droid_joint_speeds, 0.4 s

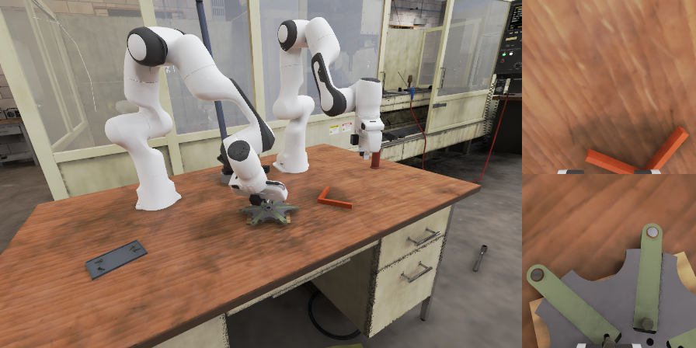R joints 27 24 12 135 54 36 -141, 391 -17 55, -35 42 -84, 77 64 0, 8. L joints -14 -5 8 152 1 33 -126, 480 401 170, 0 0 -100, 87 -49 0, 30. Camera 1143 -393 473, -84 42 -35, 47 88 -6

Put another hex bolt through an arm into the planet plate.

[-0.01, 0.05, 0.01, -0.01, 0.03, -0.03, -0.04, 1.00, 0.00, 0.00, 0.00, 0.00, 0.00, 0.00, 0.00, 0.62]
